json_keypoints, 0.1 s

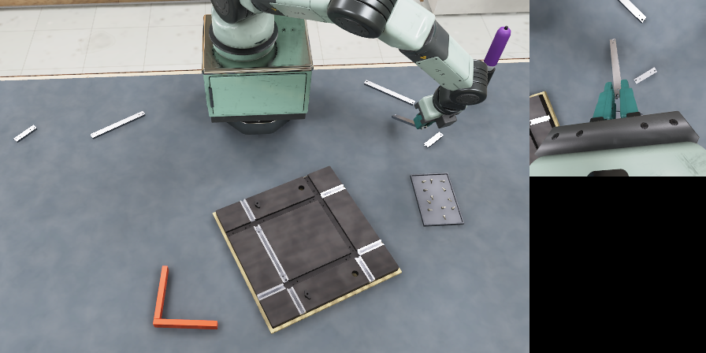R 170 398 117, -37 -10 -93, -27 96 0, 13. Camera 1001 -31 1071, -58 3 -81, 5 100 0
{"arm": {"points": [213.8, 409.7, 227.8, 174.3, 381.6, 116.7, 165.2, 413.9, 116.8]}}

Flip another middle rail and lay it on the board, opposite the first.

{"arm": {"points": [191.2, 403.5, 251.0, 169.6, 381.2, 134.1, 161.3, 410.8, 134.0]}}
